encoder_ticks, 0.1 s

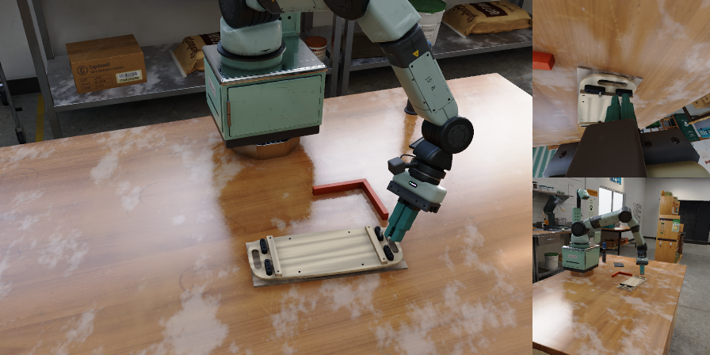R joints -13 65 25 93 -73 57 -27, 491 121 815, 21 -47 -86, 93 37 2, 6. Camera 1178 -361 1541, -77 24 -59, 30 95 0
1902,2783,2327,3108,1218,2692,1742,6

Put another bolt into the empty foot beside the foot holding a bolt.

1901,2786,2326,3107,1217,2691,1743,4
